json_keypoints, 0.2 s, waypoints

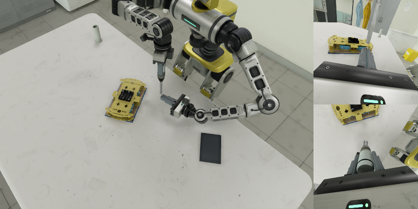R 351 76 1050, 1 -1 -100, -84 -55 0, 35. L 348 88 855, 26 -97 -3, -97 -26 0, 2. Base. Camera 858 651 1822, -38 -46 -80, -76 65 -1
{"right": {"points": [350.3, 77.2, 1169.5, 373.9, 91.2, 1049.5, 328.0, 61.1, 1049.5]}, "left": {"points": [316.8, 203.6, 858.9, 337.0, 84.8, 855.1, 358.6, 90.6, 855.0]}, "base": [0.0, 0.0, 0.000]}

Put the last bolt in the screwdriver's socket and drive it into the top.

{"right": {"points": [349.5, 77.9, 1162.5, 368.8, 89.0, 1042.5, 331.6, 64.6, 1042.5]}, "left": {"points": [316.4, 203.5, 858.9, 335.7, 84.5, 855.1, 359.3, 90.8, 855.1]}}
